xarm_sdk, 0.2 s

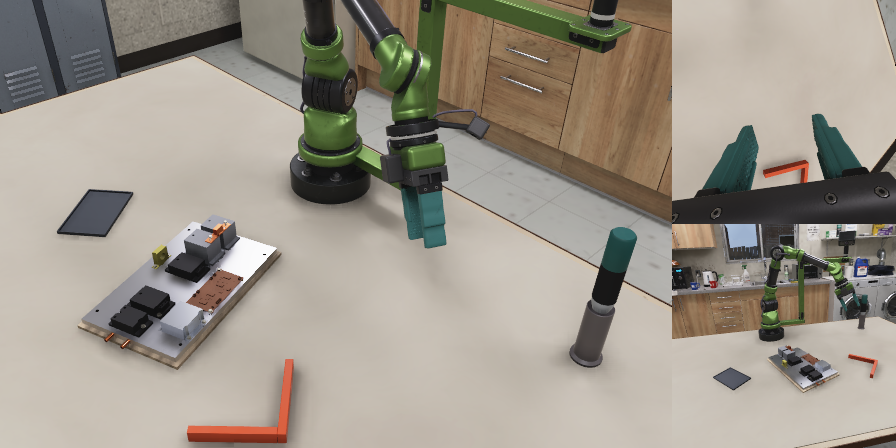R 212 437 215, 18 42 -89, 43 78 45, 57. Camera 781 890 757, -54 -60 -59, -74 67 0
arm.set_servo_cartesian([211.9, 437.0, 214.8, 153.1, -2.2, 152.4])
arm.set_gripper_position(517)

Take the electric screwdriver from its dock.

arm.set_servo_cartesian([193.3, 453.0, 218.0, 155.9, -7.8, 145.2])
